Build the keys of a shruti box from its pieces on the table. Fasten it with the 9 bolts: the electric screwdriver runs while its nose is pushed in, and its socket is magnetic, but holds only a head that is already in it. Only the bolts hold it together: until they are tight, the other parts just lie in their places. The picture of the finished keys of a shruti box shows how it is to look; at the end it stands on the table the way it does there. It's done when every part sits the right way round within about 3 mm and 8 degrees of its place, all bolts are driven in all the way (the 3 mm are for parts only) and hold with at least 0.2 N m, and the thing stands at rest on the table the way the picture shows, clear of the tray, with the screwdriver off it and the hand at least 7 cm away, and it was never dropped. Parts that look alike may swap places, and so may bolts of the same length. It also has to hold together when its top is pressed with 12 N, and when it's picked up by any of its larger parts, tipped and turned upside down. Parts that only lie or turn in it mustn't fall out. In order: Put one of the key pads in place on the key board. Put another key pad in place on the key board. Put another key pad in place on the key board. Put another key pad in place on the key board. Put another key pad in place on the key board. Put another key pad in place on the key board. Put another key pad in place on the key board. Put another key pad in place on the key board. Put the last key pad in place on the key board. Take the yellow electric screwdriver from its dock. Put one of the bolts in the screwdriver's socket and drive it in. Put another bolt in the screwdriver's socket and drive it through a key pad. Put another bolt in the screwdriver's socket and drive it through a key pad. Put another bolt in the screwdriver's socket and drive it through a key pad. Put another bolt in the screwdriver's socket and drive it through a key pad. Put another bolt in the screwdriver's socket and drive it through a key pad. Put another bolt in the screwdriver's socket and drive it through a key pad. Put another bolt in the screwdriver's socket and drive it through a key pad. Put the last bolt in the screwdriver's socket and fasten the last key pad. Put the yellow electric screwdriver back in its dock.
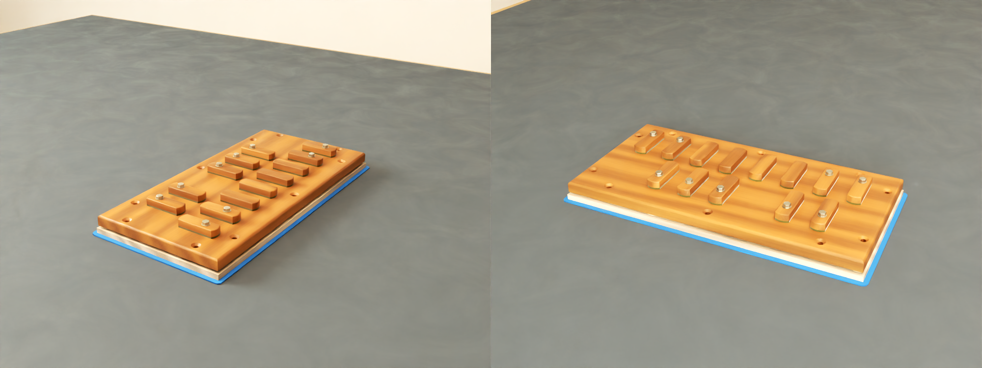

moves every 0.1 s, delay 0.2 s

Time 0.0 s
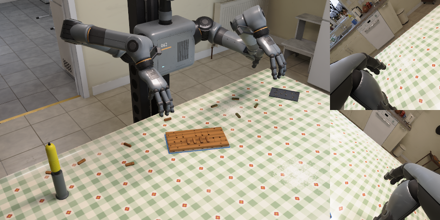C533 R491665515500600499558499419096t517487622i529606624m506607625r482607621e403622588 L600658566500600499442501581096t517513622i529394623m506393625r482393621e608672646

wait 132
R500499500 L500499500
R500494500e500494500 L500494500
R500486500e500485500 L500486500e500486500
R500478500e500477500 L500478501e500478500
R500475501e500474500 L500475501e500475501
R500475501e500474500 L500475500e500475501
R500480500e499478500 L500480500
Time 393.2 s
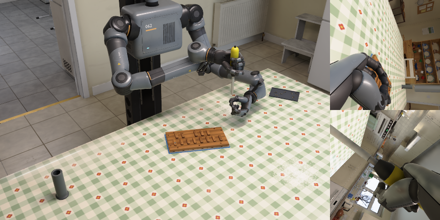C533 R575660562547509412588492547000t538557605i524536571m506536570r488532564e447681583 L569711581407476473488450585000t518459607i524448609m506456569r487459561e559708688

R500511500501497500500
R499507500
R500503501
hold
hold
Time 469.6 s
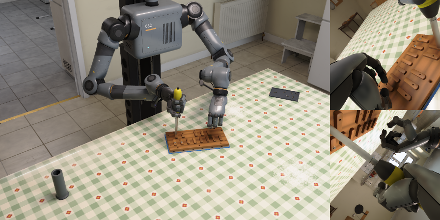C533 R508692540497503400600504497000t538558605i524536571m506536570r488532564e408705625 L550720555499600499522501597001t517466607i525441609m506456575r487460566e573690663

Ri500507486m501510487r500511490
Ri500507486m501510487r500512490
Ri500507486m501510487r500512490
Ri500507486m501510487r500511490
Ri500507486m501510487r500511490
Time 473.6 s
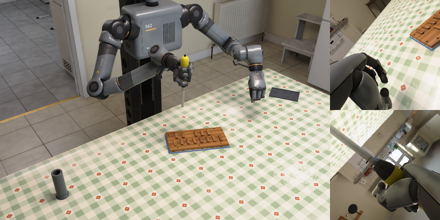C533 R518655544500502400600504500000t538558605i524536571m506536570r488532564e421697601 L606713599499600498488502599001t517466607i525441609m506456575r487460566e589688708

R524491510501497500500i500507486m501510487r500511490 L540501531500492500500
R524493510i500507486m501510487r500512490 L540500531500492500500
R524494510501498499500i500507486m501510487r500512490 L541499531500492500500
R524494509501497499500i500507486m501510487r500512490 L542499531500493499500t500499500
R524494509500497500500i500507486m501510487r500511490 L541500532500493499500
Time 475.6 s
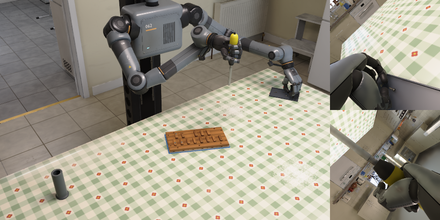C533 R571642564516503401599502516000t538558605i524536571m506536570r488532564e468684593 L662733643500600498454502589000t517465607i525441609m506456575r487460566e587685725

Ri500507486m501510487r500511490
R501498501i500507486m501510487r500511490
Ri500508486m501510487r500512490
Ri500508486m501510487r500512490
Ri500508486m501510487r500512490
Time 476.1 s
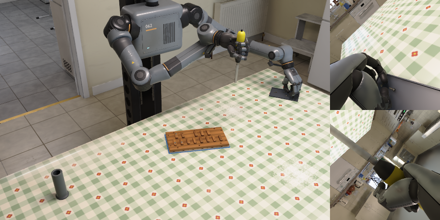C533 R576641566517503402598502517000t538558605i524536571m506536570r488532564e471679590 L662733643500600498454502589000t517465607i525441609m506456575r487460566e587685725

Ri500507486m501510487r500511490
Ri500507486m501510487r500511490
Ri500508486m501510487r500511490
Ri500508486m501510487r500512490
Ri500508486m501510487r500512490
Ri500507486m501510487r500512490
Ri500507486m501510487r500511490
Ri500508486m501510487r500511490
Ri500508486m501510487r500511490
Ri500508486m501510487r500512490
Ri500508486m501510487r500512490
Ri500508486m501510487r500512490
Ri500507486m501510487r500511490
Ri500507486m501510487r500511490
Ri500508486m501510487r500511490
Ri500508486m501510487r500512490
Ri500508486m501510487r500512490
Ri500508486m501510487r500512490
Ri500508486m501510487r500511490
Ri500508486m501510487r500511490
Ri500508486m501510487r500511490
Ri500508486m501510487r500512490
Ri500508486m501510487r500512490
Ri500508486m501510487r500511490
Ri500508486m501510487r500511490
Ri500508486m501510487r500511490
Ri500508486m501510487r500512490
Ri500508486m501510487r500512490
Ri500508486m501510487r500511490
Ri500508486m501510487r500511490
Ri500508486m501510487r500511490
Ri500508486m501510487r500512490
Ri500508486m501510487r500512490
Ri500508486m501510487r500511490
Ri500508486m501510487r500511490
Ri500508486m501510487r500511490
Ri500508486m501510487r500512490
Ri500508486m501510487r500512490
Ri500508486m501510487r500511490 L499490500500501500500
Ri500508486m501510487r500511490 L497477501500503500500
Ri500508486m501510487r500511490 L495472502500512500500
Ri500508486m501510487r500512490 L492476504500523500500
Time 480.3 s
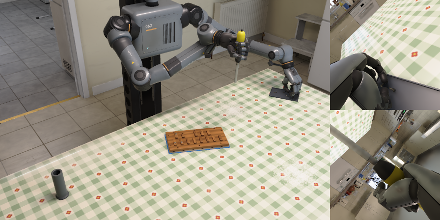C533 R576641566517504402598502517000t538558605i524536571m506536570r488532564e471679590 L662730642500600498455502589000t517465607i525441609m506456575r487460566e588683726

Ri500508486m501510487r500512490 L493485504500529500500
Ri500508486m501510487r500511490 L494494504500531501500
Ri500508486m501510487r500511490 L495498503500532501500
Ri500508486m501510487r500511490 L495499504500532500500
Ri500508486m501510487r500512490 L494499504500532500500
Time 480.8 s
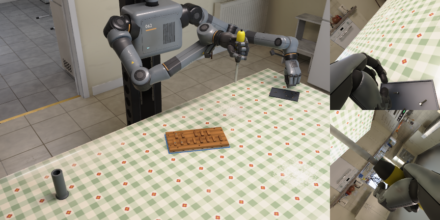C533 R576641566517503402598502517000t538558605i524536571m506536570r488532564e471679590 L659722644500600498499502600000t517465607i525441609m506456575r487460566e593677724

Ri500508486m501510487r500512490 L494499504500531501500
Ri500508486m501510487r500511490 L495499503501531501500
Ri500508486m501510487r500511490 L495500503501531500500
Ri500508486m501510487r500511490 L495500503500531500500
Ri500508486m501510487r500512490 L495500503500531500500
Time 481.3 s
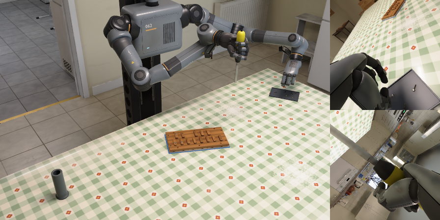C533 R576641566517503402598502517000t538558605i524536571m506536570r488532564e471679590 L656722644499600498555502583000t517465607i525441609m506456575r487460566e599672711

Ri500508486m501510487r500512490 L495499503501531500500
Ri500508486m501510487r500511490 L494499503501531500500
Ri500508486m501510487r500511490 L494499502501531500500e505486476
Ri500508486m501510487r500511490 L494500502501532499500e505483480
Ri500508486m501510487r500512490 L494499503500531499500e504482484
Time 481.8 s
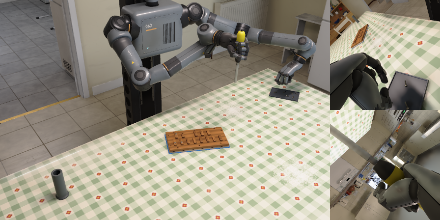C533 R576641566517504402598502517000t538558605i524536571m506536570r488532564e471680590 L653722645498600499592502539000t517465607i525441609m506456575r487460566e602666696

Ri500508486m501510487r500512490 L494499503500531500500e504484488
Ri500508486m501510487r500511490 L494500503500531500500e504485491
Ri500508486m501510487r500511490 L495501503501531500500e504486495
Ri500508486m501510487r500511490 L494499503500531500500e503485498
Ri500508486m501510487r500512490 L494500504500531500500e503488502
